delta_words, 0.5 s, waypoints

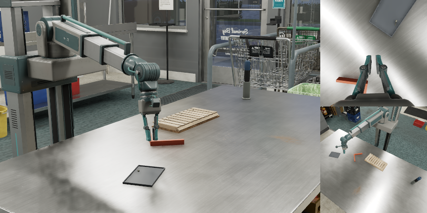R -36 496 1510, 6 97 -23, -95 -1 -30, 11. Base. Camera 578, 0 25 97, 100 1 0

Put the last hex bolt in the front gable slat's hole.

R left 40 down 23 near 129 tipaway 11 cw 4 tipleft 9
